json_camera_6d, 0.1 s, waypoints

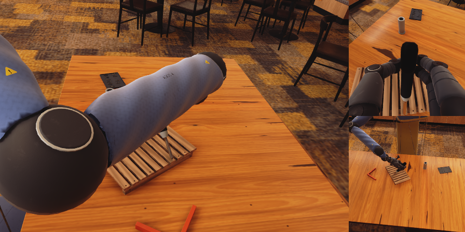R -71 -21 961, -47 18 87, 83 -26 50, 6, tips 0 -15 176, 15 13 178, -15 13 178. Base. Camera 708, 10 -81 -58
{"arm": {"position": [-0.071, -0.021, 0.961], "rotation": [-0.310, -0.950, 0.028, 0.828, -0.255, 0.500], "gripper": 0.006, "thumb": [0.000, -0.015, 0.176], "index": [0.015, 0.013, 0.178], "middle": [-0.015, 0.013, 0.178]}, "base": [0.000, 0.000, 0.000]}

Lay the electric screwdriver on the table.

{"arm": {"position": [-0.071, -0.021, 0.960], "rotation": [-0.311, -0.950, 0.028, 0.827, -0.256, 0.500], "gripper": 0.002, "thumb": [0.000, -0.012, 0.175], "index": [0.015, 0.009, 0.176], "middle": [-0.015, 0.013, 0.178]}, "base": [0.000, 0.000, -0.001]}
